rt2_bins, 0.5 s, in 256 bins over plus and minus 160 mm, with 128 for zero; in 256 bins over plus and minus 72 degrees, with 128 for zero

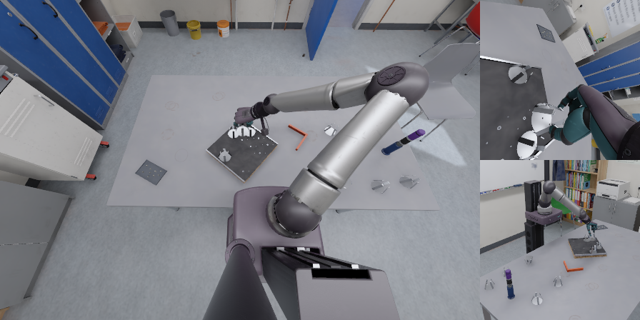R 507 150 172, 31 2 -95, -3 100 1, 24, tips 15 18 124, 15 69 125, 7 45 63, -10 43 56, -22 42 51. Base. Camera 3 154 849, 41 1 -91, 1 -100 0

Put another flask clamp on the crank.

0 128 127 123 129 128 191 232 128 128 128 128 128 128 128 128 128 128 128 128 128 128 128 128 128 128
